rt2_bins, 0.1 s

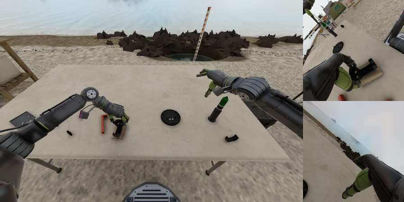R 562 -271 241, 48 13 -87, 84 22 50, 96, tips 15 -12 123, 21 106 124, 4 106 125, -13 107 122, -28 104 102. L 454 185 54, 0 0 -100, 9 100 0, 45, tips 15 -15 125, 24 -75 126, 6 -75 125, -10 -40 58, -21 -40 53. Base. Head 0 45. Camera 104 0 582, 71 0 -71, 0 -100 0

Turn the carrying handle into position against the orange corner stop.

0 128 128 128 128 128 128 0 128 128 128 128 128 128 128 128 128 128 128 128 128 128 128 128 129 128 128 128 146 175 128 128 128 128 128 128 128 128 128 128 128 128 128 127 127 128 128 128 128 128
